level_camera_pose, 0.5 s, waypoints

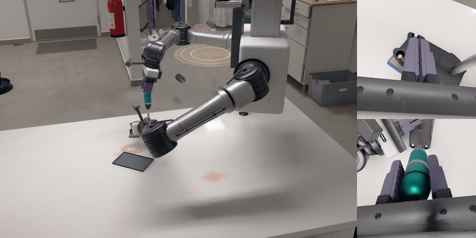R -155 714 1664, -26 96 -6, -20 0 98, 32. L -207 891 1647, -42 34 84, 89 0 45, 1. Base. Camera 948, -1 46 89, 100 2 0
R461679666474596494480500598032 L448723662458534584589500545001 B500500500

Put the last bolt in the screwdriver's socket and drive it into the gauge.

R461679666474596494480500598000 L448724662458535584589500545006
